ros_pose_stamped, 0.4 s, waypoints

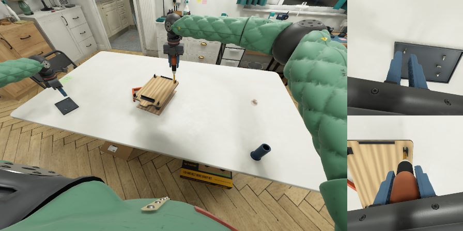R 853 201 215, -2 -2 -100, 4 -100 2, 34. L 595 893 54, 0 1 -100, -52 -85 0, 13. Camera 137 28 603, 63 15 -76, 24 -97 0
right_pose: {position: {x: 0.8530, y: 0.2011, z: 0.2146}, orientation: {x: 1.000, y: 0.019, z: -0.008, w: 0.011}}
right_gripper: {position: 0.0340}
left_pose: {position: {x: 0.5952, y: 0.8927, z: 0.0542}, orientation: {x: -0.963, y: 0.271, z: 0.003, w: 0.003}}
left_gripper: {position: 0.0127}

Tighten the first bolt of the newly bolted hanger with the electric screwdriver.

right_pose: {position: {x: 0.8547, y: 0.2013, z: 0.2200}, orientation: {x: 1.000, y: 0.008, z: -0.006, w: 0.011}}
right_gripper: {position: 0.0000}
left_pose: {position: {x: 0.5964, y: 0.8929, z: 0.0529}, orientation: {x: -0.963, y: 0.271, z: 0.003, w: 0.002}}
